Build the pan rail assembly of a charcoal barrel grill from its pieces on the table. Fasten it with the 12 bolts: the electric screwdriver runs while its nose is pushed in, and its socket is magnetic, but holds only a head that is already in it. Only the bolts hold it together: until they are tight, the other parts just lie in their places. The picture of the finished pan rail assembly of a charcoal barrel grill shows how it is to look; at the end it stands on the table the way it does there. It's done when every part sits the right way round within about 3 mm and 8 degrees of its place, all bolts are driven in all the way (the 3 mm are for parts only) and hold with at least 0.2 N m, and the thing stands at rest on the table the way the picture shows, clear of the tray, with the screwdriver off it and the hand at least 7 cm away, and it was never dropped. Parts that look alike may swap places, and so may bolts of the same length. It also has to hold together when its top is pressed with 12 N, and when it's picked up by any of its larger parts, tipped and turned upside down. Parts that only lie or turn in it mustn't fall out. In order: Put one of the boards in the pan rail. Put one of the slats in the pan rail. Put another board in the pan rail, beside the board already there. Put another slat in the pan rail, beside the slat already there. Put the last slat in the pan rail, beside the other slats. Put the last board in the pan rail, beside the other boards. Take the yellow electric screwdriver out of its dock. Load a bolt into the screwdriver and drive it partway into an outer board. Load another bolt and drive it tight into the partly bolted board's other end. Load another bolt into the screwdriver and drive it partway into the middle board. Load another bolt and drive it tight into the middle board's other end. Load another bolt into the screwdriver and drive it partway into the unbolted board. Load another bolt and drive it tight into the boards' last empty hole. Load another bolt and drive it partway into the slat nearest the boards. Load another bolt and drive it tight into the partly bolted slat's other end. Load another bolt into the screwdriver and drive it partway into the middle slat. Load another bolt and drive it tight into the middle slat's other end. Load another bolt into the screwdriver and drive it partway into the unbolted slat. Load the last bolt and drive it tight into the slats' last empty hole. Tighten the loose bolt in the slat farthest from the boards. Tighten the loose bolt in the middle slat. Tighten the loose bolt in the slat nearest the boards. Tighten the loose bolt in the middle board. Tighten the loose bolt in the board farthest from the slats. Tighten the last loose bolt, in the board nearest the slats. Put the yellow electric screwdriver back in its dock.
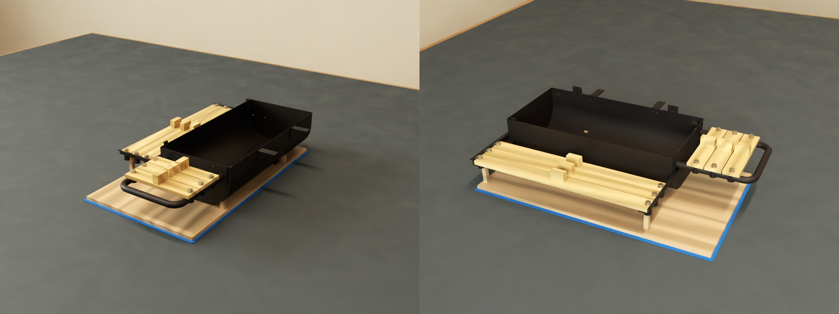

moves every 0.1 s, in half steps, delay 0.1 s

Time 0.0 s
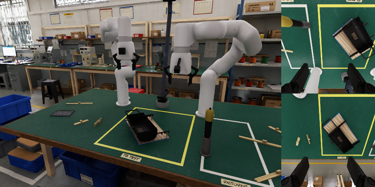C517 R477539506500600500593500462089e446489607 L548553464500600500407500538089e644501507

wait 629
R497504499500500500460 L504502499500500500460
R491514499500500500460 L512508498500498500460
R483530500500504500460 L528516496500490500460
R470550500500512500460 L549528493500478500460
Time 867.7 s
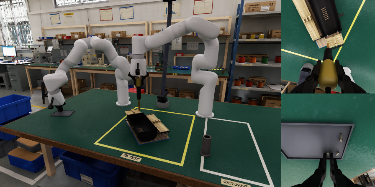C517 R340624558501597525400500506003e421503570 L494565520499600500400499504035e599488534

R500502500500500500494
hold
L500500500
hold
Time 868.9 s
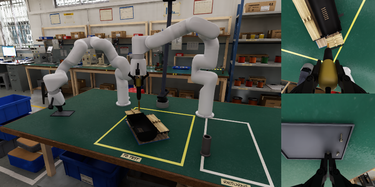C517 R340624558501597525400500506002e421503571 L494565520499600500400499504035e599488534

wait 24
R500496500
R500486500 L500502500
R510476499 L500506500
R528468494498498501500 L500508500
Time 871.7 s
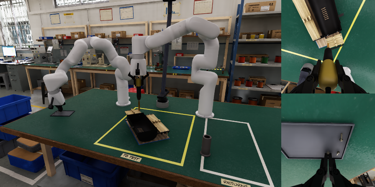C517 R341621558501597525400500506002e422502572 L494565520499600500400499504035e599488534

R557474486494492500500 L500510500
R581482482485484501500
R602492483476474498500
R608492482467462497500
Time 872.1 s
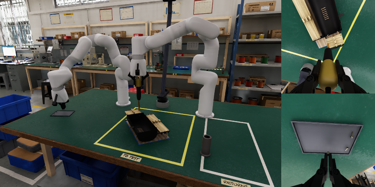C517 R356617555499599516400500494002e433494580 L494566520500600500400500504035e599488534

R606492481461456493500
R607494479458452490500
R603492478457452486500
R602490476460454483500
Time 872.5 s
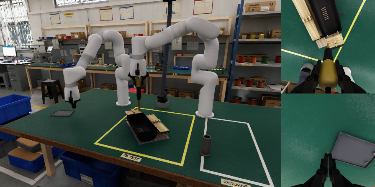C517 R378616551505599489407500463002e447488591 L494566520500600500400500504035e599488534

R602490476460454478500
R604490476462452476500
R605490477464450470500
R607490479468452469500
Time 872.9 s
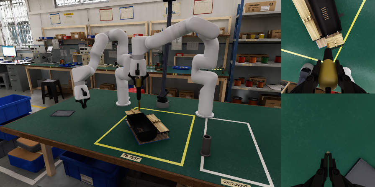C517 R399614546527591469424500435002e454487597 L494566520499600500400499504035e599488534

R612490481468452465500
R608490481472452463500
R603488480475450460500
R604488482479452459500
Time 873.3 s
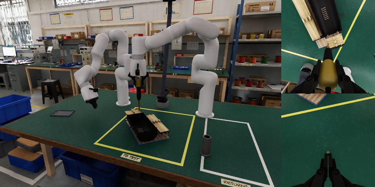C517 R421612542558575468451500413002e451488594 L494566520499600500400499504035e599488534

R609488484483452457500 L502504499
R609490484485452459500 L502496499
R603492484490458461500 L501488497
R599492486495466468500 L501478496
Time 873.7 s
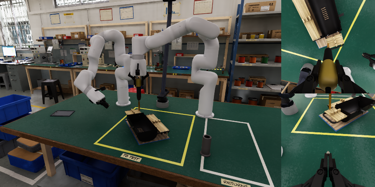C517 R440610540581555482478500402002e442490584 L494566520499600500400499504035e600488534

R585490489496478478500 L498472494
R569494490498488488500 L497476491
R550496493499494492500 L500492494499500498500
R531498493
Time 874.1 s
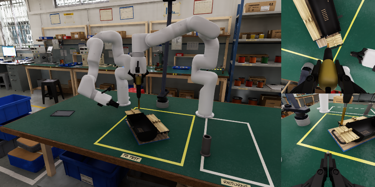C517 R457609538590543494493501400002e442491579 L494562519499600500400499504035e599488534

R513498495 L500496500
hold
R500500500
hold
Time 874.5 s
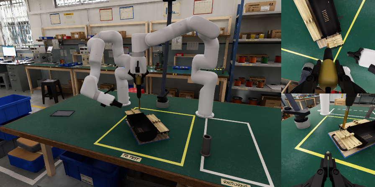C517 R460609537591542494493500400002e443491580 L494562518500600499400500504035e599488534

R500500500
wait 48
L498498501
L491496505500502500500
L483494511500508500500
L467488520500522500500
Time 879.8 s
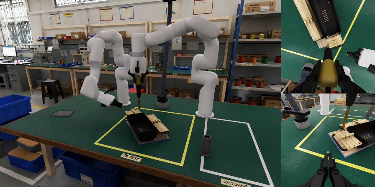C517 R460609537591542494493500400002e443491580 L492561519499600499400500506035e598489533

L456484526500540500500
L446480532500556500500
L441480536500568500500
L439480537500574500500
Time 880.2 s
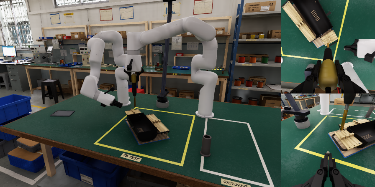C517 R460609537591542494493500400002e443491580 L482558525500600500409500541035e589491527

L439480537500574500500
L440480534501570502500
L443482531503564501500
L450484526500550500500
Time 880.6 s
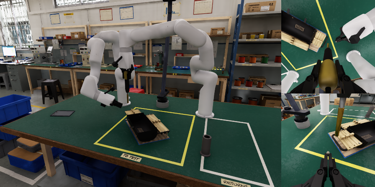C517 R460609537591542494493500400002e443491580 L470554532499600500440499580035e576497522

L459488523500532500500
L473490518500516500500
L482492509501506502500
hold
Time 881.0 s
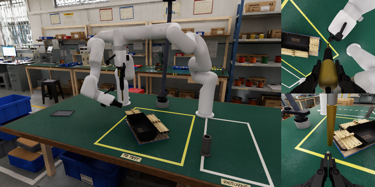C517 R460609537591542494493500400002e443491580 L464553536500600500453500588035e569502522

hold
L501498502
hold
hold
hold
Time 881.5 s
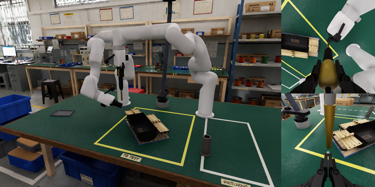C517 R460609537591542494493500400002e443491580 L463553536499600501453499588035e569502522

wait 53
L500500500
L501508502
L503516501
L503520501
L500516500
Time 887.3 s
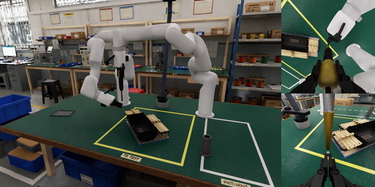C517 R460609537591542494493500400002e443491580 L464555536499600501453499588035e569502521

L500512500
L500508500
hold
hold
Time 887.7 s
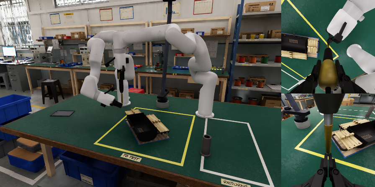C517 R460609537591542494493500400002e443491580 L464558536499600501453499588035e569502521

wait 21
L500500500
L500502500
L500504500
L500504500
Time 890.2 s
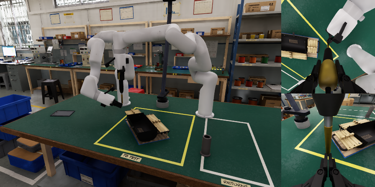C517 R460609537591542494493500400002e443491580 L464558536499600501453499588035e570502521

L502504499500496500500
L500502500500490500500
R500498500 L500500500500486500500
L500500500500484500500
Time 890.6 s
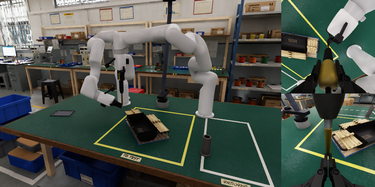C517 R460609537590542494493500400002e443491580 L464559536499600501448499585035e570502521

L500498500500484500500
L501498502500484500500
L501498502500486500500
L500498500500486500500
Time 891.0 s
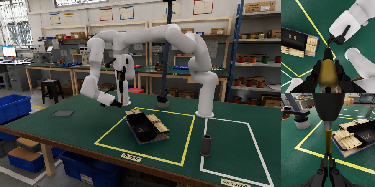C517 R460609537591542494493500400002e443491580 L464559536499600500439499579035e570501522

L500498500
L500498500500502500500
L500498500500508500500
hold
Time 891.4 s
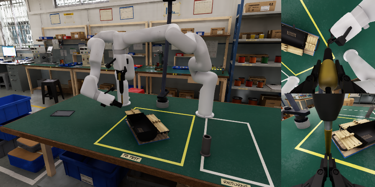C517 R460609537591542494493500400002e443491580 L464559536499600500438499578035e570501522

hold
hold
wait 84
R500502500500500500514
R500502500500500500506
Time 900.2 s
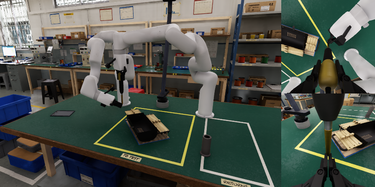C517 R460609537591542494493500400002e443491580 L464559536499600500439499579035e570502522

hold
hold
hold
R492498501 L500492500
